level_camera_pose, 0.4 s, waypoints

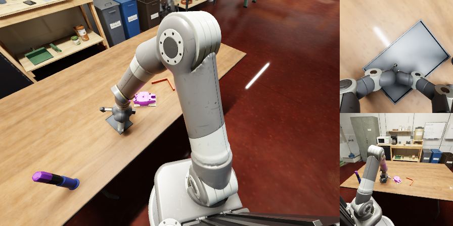R -282 701 410, -31 95 1, -10 -4 99, 0, tips 0 -13 158, 30 105 171, 0 8 160, -30 108 170. Base. Camera 720, 0 82 57, 100 0 0
R429675352469595501490496599000t500500500i500500500m500500500r500500500 B500500500

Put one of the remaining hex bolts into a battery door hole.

Rt500502499m500496498r500497501
